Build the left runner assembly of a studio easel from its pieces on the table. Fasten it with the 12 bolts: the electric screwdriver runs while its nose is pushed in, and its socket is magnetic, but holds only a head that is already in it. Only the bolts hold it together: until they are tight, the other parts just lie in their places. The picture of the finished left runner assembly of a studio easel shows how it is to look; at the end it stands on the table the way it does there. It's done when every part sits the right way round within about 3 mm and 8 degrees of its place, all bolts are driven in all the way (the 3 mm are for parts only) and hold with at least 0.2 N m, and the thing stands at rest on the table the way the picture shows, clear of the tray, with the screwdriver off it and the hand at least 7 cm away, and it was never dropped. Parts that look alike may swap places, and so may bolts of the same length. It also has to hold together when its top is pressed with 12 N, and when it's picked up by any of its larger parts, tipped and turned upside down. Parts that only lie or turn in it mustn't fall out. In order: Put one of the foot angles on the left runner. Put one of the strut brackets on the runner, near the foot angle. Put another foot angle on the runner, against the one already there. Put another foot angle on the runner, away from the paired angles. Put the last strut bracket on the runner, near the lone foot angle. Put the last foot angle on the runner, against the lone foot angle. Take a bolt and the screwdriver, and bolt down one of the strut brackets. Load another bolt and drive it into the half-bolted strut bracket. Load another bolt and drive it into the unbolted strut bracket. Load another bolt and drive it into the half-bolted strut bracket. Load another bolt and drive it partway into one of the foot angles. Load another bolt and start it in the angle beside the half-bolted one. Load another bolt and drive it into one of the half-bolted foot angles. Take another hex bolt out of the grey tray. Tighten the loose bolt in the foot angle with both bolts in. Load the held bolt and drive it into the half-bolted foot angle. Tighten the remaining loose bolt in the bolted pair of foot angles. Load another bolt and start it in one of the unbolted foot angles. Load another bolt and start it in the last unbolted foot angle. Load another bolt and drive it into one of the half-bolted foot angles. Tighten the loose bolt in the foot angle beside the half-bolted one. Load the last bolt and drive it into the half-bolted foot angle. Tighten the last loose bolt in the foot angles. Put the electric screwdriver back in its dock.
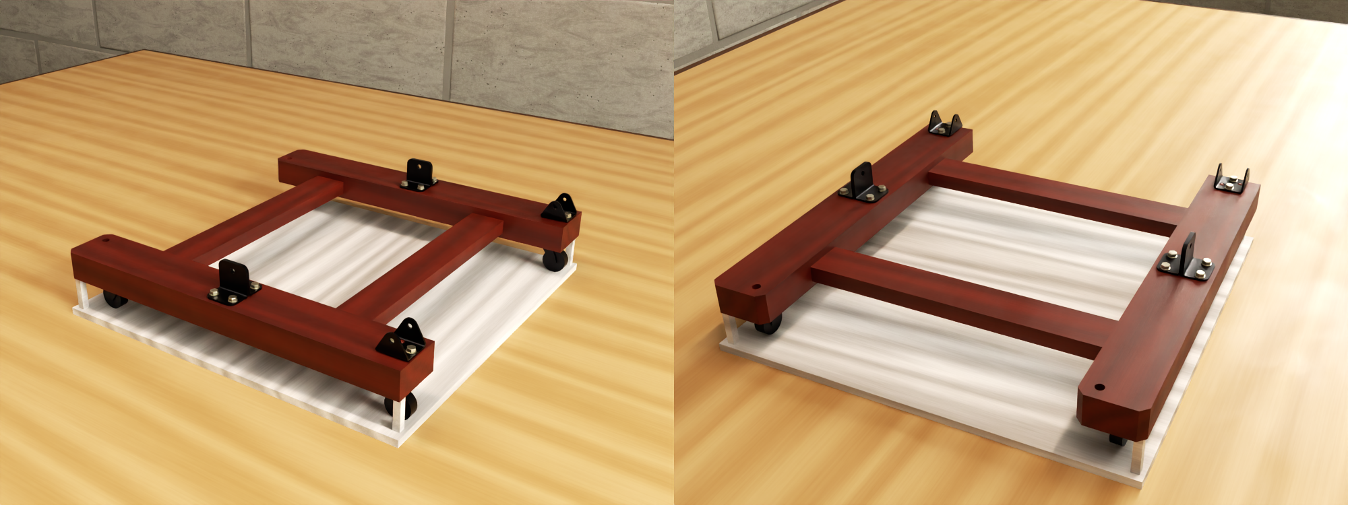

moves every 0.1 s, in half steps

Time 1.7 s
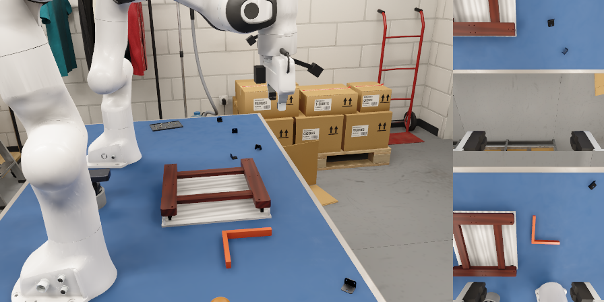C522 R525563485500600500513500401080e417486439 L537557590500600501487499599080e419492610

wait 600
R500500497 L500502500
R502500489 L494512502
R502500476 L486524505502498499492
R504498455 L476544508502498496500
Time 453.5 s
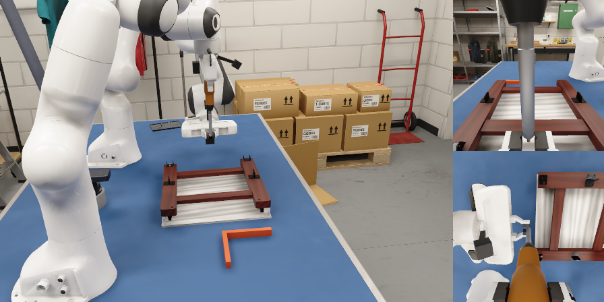C522 R479575578500600500513500401035e447500464 L478616577512500401401500488012e430505645

R501486502
R506482501 L499500508
R510484497 L497500520502500499500
R526488491 L496504542508500494500
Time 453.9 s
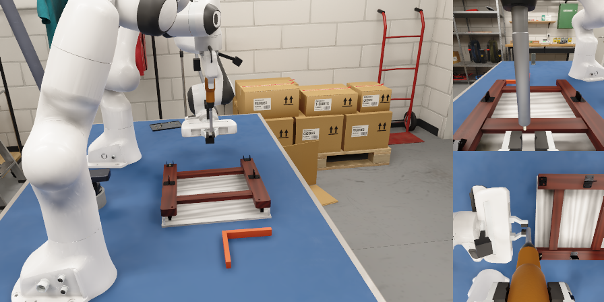C522 R480572578500600500513500401035e447500464 L478616578512500401401501488012e429504645

R543494488 L495508564515500487503
R561506482 L495510584523502481500
R571518478 L493510595528504477500
R575528477 L492514600534506475500
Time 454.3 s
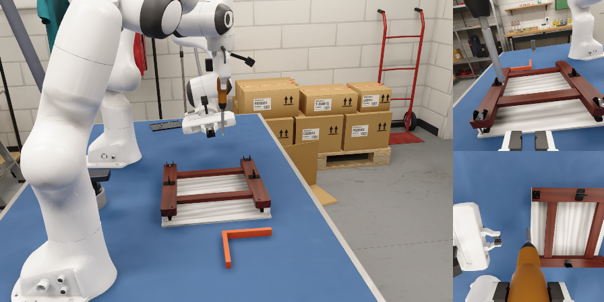C522 R492573574500600500513500401035e450501463 L477618595513514402402516490012e423500644

R575534480 L492516603534508475503
R570538480 L494516604533508473503
R560542483 L494514604533510473495
R540542490 L494514604534512475500
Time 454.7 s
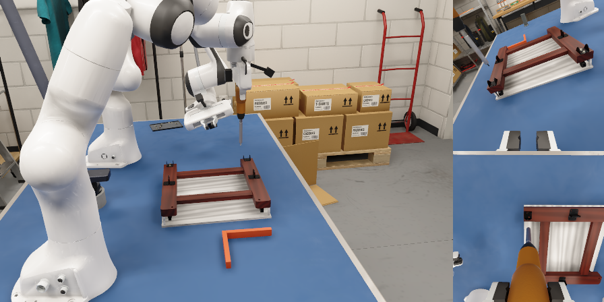C522 R505580570500600500513500401035e457506463 L476621614512532406406534499015e417497643

R522538496e523518501 L494514604535514477500
R508532501 L496514605535516477500
R504528502 L494512604533516478500
R498520501 L489514603533518478500
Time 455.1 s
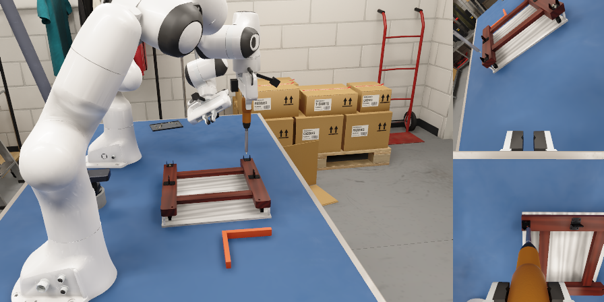C522 R510588569500600500513500401035e461509464 L475624637510552415415548519009e414496644

R500512500 L480514601535520479500
R500504500 L469514600533520481500
L459514595533520481500
L447514586534522482500
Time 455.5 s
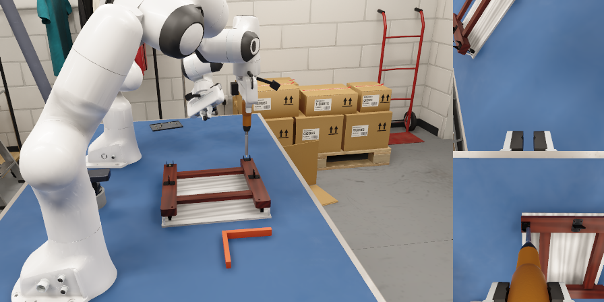C522 R510591569500600500513500401035e461509464 L468627661509571430429554546009e411495645

L436514575534524485500
L426512565532526486500
L420512559532526486500
L414512559533528488500
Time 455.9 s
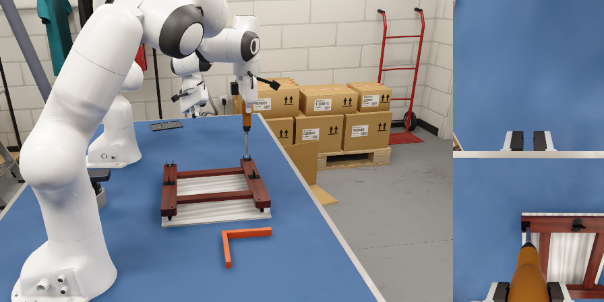C522 R510591569500600500513500401035e461509464 L455629674507583445444549567009e406493642

L410514557533528491500
L411516558532528493500
L411516558532530493500
L413514557531530495500
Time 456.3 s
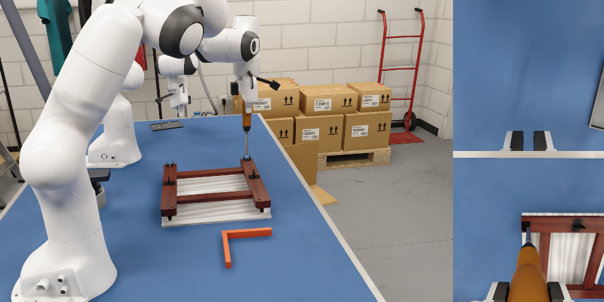C522 R510591569500600500513500401035e461509464 L434632688504594467466533588009e401491640

L413512557532530496500
L412514555532530499500
L412516553530530500500
L421520548528528501500e479508528
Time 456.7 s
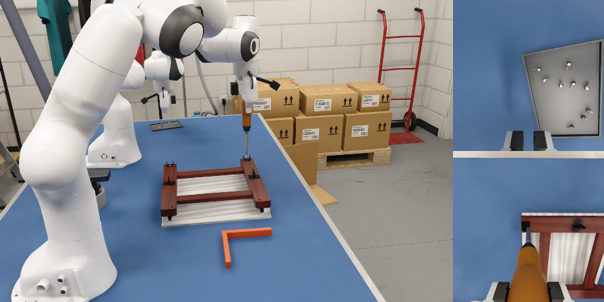C522 R510591569500600500513500401035e461509464 L418634699502599485485515598009e397491642

L436522542524524502500
L457518529516516501500
L473516515508508501500
L488510507
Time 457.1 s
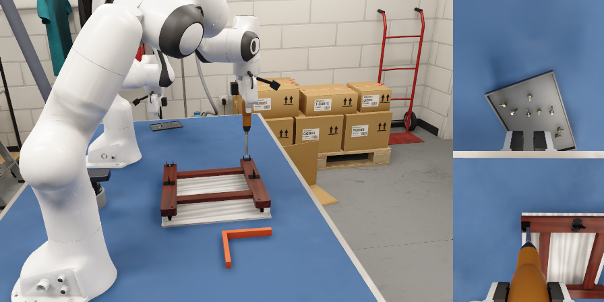C522 R510591569500600500513500401035e461509464 L406638707501600500501500600009e394493648

hold
L500500500
hold
hold
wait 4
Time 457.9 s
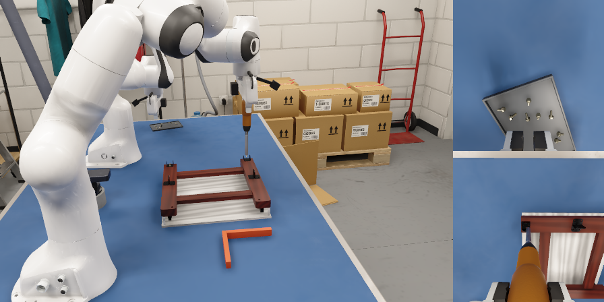C522 R510591569500600500513500401035e461509464 L405639707500600500501500600009e394494648

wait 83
R500502500 L500504500
R503508500 L500510500
R503512500 L497520500
R502510499 L497528500
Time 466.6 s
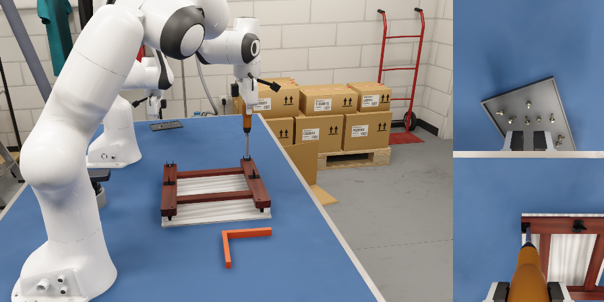C522 R510593569500600500513500401035e462510464 L405641707500600500501500600009e394495651

R500506500 L498532501
R502504499 L498528501
R502502499 L498520501
R502502499 L500512500
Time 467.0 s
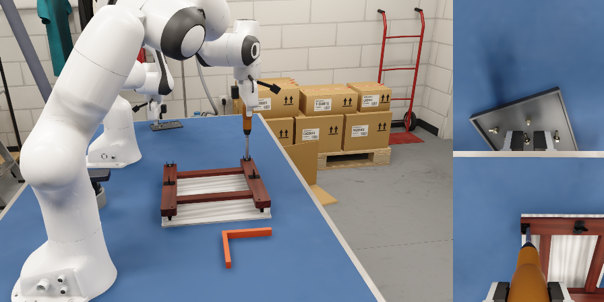C522 R510594569500600500513500401035e462510464 L405647707500600500501500600009e395498657

R501502502 L500510500
R501504502 L500508500
R501504502 L500508500
R501504502498500501500 L500508500
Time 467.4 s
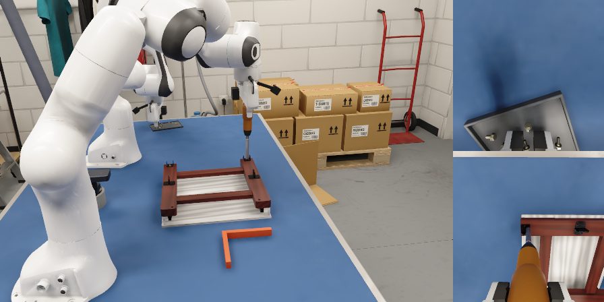C522 R510595570500600500513500401035e462511465 L405649707500600500501500600009e396500659

R501504502
R501504502 L498504501
hold
L500502500500500500491
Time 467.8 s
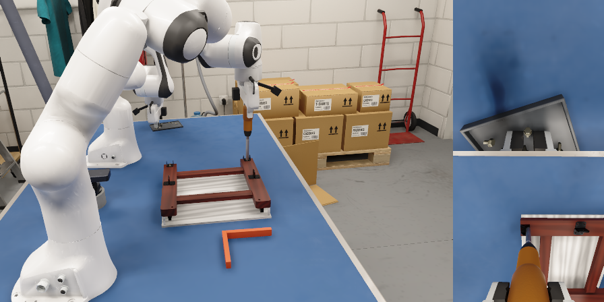C522 R511596570499600499513499401035e463511465 L404650707500600500501500600009e396500660

hold
hold
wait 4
L497500500
hold
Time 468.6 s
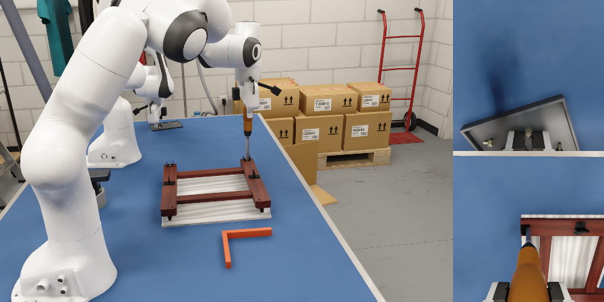C522 R511596570499600499513499401035e463511465 L404650707500600500501500600006e396500660

L494500499
L494500499
hold
L498500501
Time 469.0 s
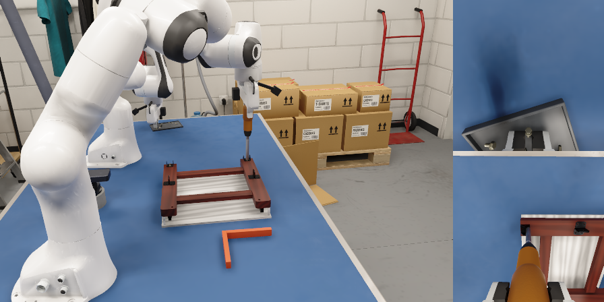C522 R511596570499600499513499401035e463511465 L403650707500600500501500600006e395500660

hold
L500500500500500500515
L499500498500500500503
hold
L502498499
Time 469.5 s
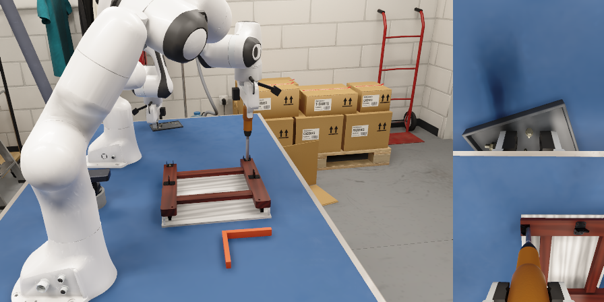C522 R511596570499600499513499401035e463511465 L403650707500600500501500600020e395500660

L504498499
L506500501
L506502501
hold
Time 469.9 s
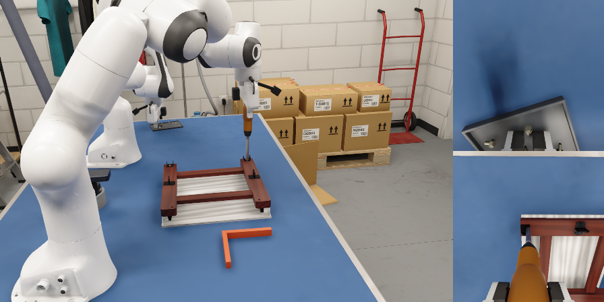C522 R511596570499600499513499401035e463511465 L404650707500600500501500600008e396500660

L503500500
L501502502
hold
L500504500
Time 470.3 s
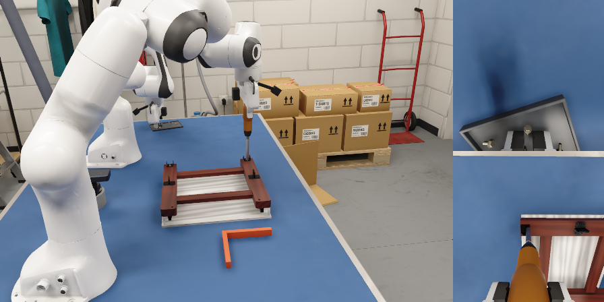C522 R511596570499600499513499401035e463511465 L405650707500600500501500600008e396501660

hold
L499504498
hold
hold
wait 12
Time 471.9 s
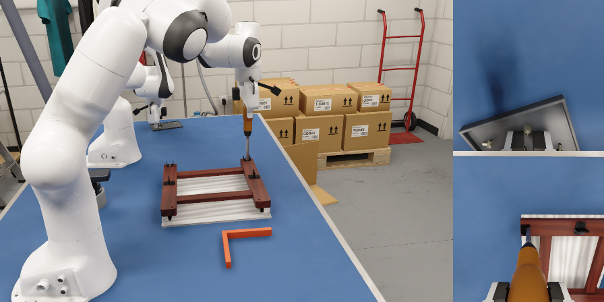C522 R511596570499600499513499401035e463511465 L405650707500600500501500600008e396501660

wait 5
R500506500 L499500498
R502508499 L500498497
R500508497 L500498500
R499508498
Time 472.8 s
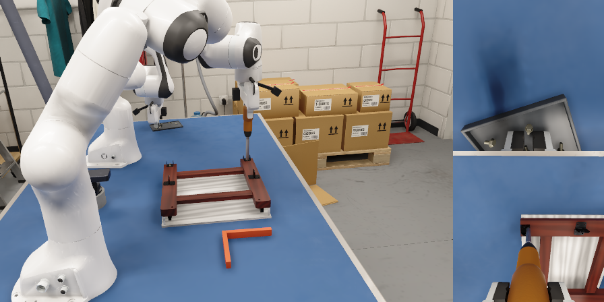C522 R511596570499600499513499401035e463512465 L405650707500600500501500600008e396500660

hold
hold
L503500500
hold
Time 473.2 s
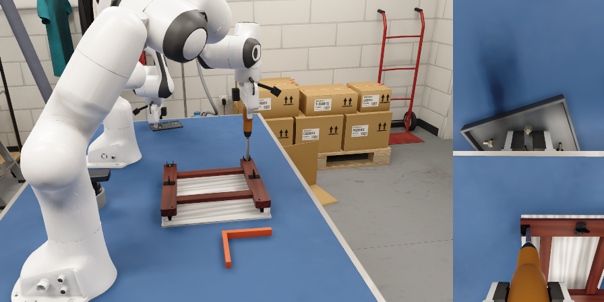C522 R511596570500600499513499401035e463511465 L404650707500600500501500600008e396500660

R500508500
hold
hold
L502502499
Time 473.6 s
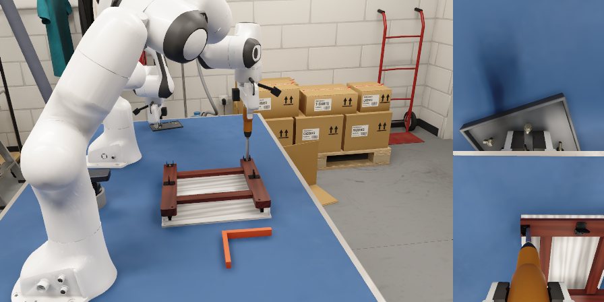C522 R511596570499600499513499401035e463512465 L405650707500600500501500600008e396501660

hold
R502508499 L500502500
L500502500
R500508500 L500504500
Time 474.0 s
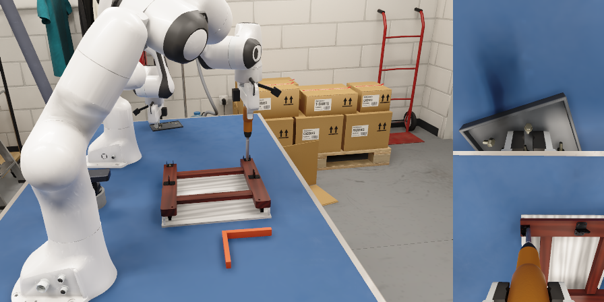C522 R511596570499600499513499401035e463512465 L405650707500600500501500600008e396501660

hold
hold
hold
R500508500
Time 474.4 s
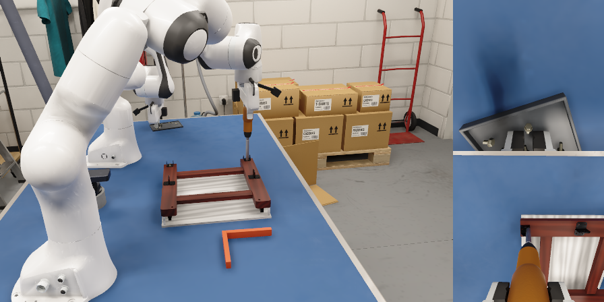C522 R511597570499600499513499401035e463512465 L405650707500600500501500600008e396501660

hold
hold
hold
hold
